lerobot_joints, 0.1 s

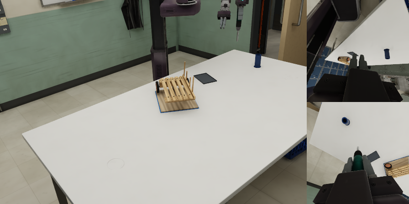R joints 0 11 37 104 0 27 0, 393 -186 362, 0 -1 -100, 1 -100 1, 31. L joints 26 58 23 98 49 41 1, 329 199 208, -16 -63 -76, 97 -26 0, 10. Torso joints 911. Base. Camera 85 -2103 794, -13 87 -47, 99 11 -8
{"right_j1.pos": 0.2, "right_j2.pos": 10.9, "right_j3.pos": 37.5, "right_j4.pos": 104.1, "right_j5.pos": 0.0, "right_j6.pos": 27.1, "right_j7.pos": -0.4, "right_grip.pos": 33, "left_j1.pos": 25.7, "left_j2.pos": 57.7, "left_j3.pos": 23.1, "left_j4.pos": 98.3, "left_j5.pos": 48.8, "left_j6.pos": 41.3, "left_j7.pos": 0.7, "left_grip.pos": 10, "t1.pos": 911.1, "forward.pos": 0.0, "left.pos": 0.0, "turn_left.pos": 0.0}

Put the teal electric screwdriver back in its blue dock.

{"right_j1.pos": 0.3, "right_j2.pos": 10.8, "right_j3.pos": 37.4, "right_j4.pos": 104.1, "right_j5.pos": 0.2, "right_j6.pos": 27.2, "right_j7.pos": -0.7, "right_grip.pos": 22, "left_j1.pos": 25.5, "left_j2.pos": 57.7, "left_j3.pos": 23.1, "left_j4.pos": 98.3, "left_j5.pos": 48.8, "left_j6.pos": 41.3, "left_j7.pos": 0.8, "left_grip.pos": 11, "t1.pos": 911.2, "forward.pos": 0.8, "left.pos": 1.9, "turn_left.pos": 0.1}
